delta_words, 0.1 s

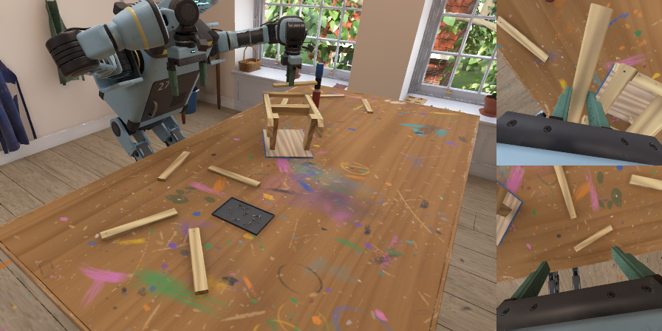R -174 282 962, 1 100 0, -58 1 -81, 110. L 187 370 1362, 0 99 11, 21 11 -97, 27. Base. Camera 563, 1 50 86, 100 -2 0

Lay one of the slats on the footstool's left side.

R right 0 tipaway 0 L left 28 up 17 near 34 tipaway 2 cw 6 tipleft 1 close 27
